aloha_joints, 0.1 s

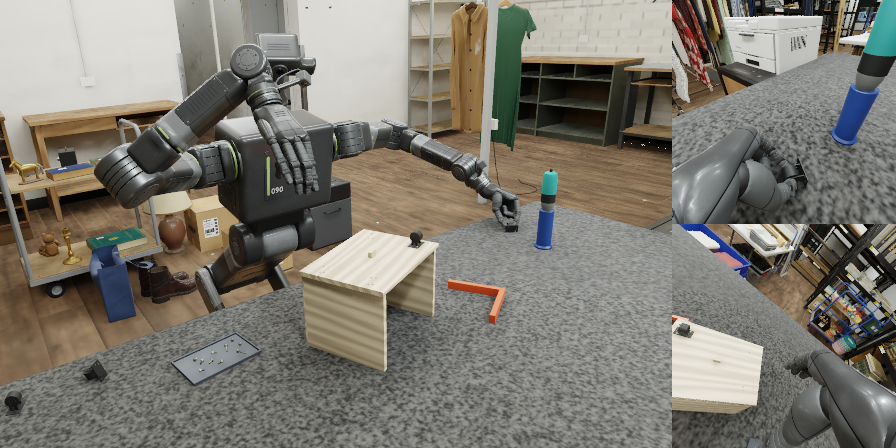R joints 113 45 -58 110 -101 109 -122, 472 -193 340, 0 0 -100, 100 0 0, 96, tips 15 -12 123, 21 106 124, 4 106 125, -13 107 122, -28 104 102. L joints 113 119 -119 108 57 -29 76, 366 601 18, 49 -31 -82, -53 -85 1, 3, tips 15 -34 123, 16 -60 124, 6 -45 63, -10 -43 56, -22 -42 51. Torso joints 181. Base. Camera 1287 -656 600, -77 52 -35, 57 82 -4
[1.980, 2.084, -2.085, 1.891, 1.000, -0.509, 1.325, 0.03, 0.015, -0.034, 0.123, 0.016, -0.060, 0.124, 0.006, -0.045, 0.063, -0.010, -0.043, 0.056, -0.022, -0.042, 0.051, 1.967, 0.787, -1.005, 1.919, -1.764, 1.909, -2.124, 1.00, 0.015, -0.012, 0.123, 0.021, 0.106, 0.124, 0.004, 0.106, 0.125, -0.013, 0.107, 0.122, -0.028, 0.104, 0.102, 0.181, 0.000, 0.000, 0.000]

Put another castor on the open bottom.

[1.979, 2.084, -2.085, 1.891, 1.002, -0.508, 1.324, 0.00, 0.016, -0.045, 0.120, 0.017, -0.050, 0.120, 0.006, -0.044, 0.063, -0.010, -0.043, 0.056, -0.021, -0.041, 0.052, 1.967, 0.787, -1.005, 1.919, -1.764, 1.909, -2.124, 1.00, 0.015, -0.012, 0.123, 0.021, 0.106, 0.124, 0.004, 0.106, 0.125, -0.013, 0.107, 0.122, -0.028, 0.104, 0.102, 0.181, 0.000, 0.000, 0.000]
